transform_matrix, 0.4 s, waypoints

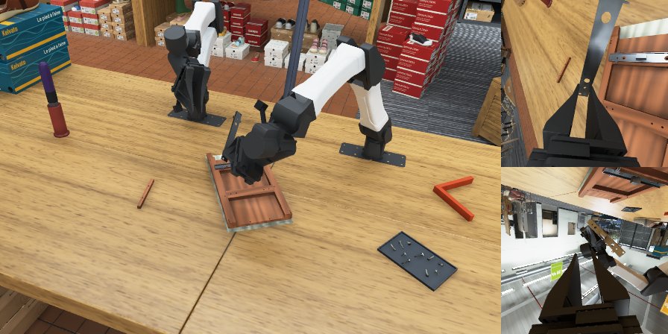R 310 -176 175, 67 70 -25, -74 60 -30, 23. L 404 -40 131, -7 -78 -62, -44 58 -68, 17. Camera 1211 289 725, -77 -26 -59, -34 94 3
right matrix: 0.060 -0.741 0.669 0.310 -0.383 0.602 0.701 -0.176 -0.922 -0.298 -0.248 0.175; gripper: 0.023
left matrix: -0.895 -0.441 -0.069 0.404 -0.228 0.584 -0.779 -0.040 0.383 -0.682 -0.623 0.131; gripper: 0.017

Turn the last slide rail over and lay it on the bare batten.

right matrix: 0.271 -0.750 0.603 0.293 -0.355 0.505 0.787 -0.158 -0.895 -0.428 -0.129 0.183
left matrix: -0.660 -0.700 -0.274 0.370 -0.191 0.508 -0.840 -0.087 0.727 -0.502 -0.469 0.133; gripper: 0.008
